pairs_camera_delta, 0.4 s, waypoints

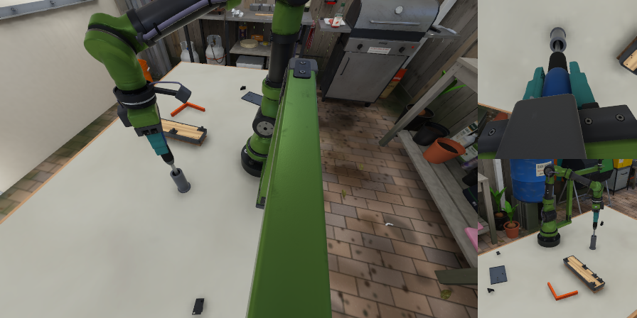R -205 -39 416, -5 64 77, -39 -72 57, 35. Camera 540, 0 -62 -78

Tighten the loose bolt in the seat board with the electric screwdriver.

position x=-9 y=-46 z=-25 rotation rx=+0.2 ry=+0.2 rz=+0.2 grip=-35
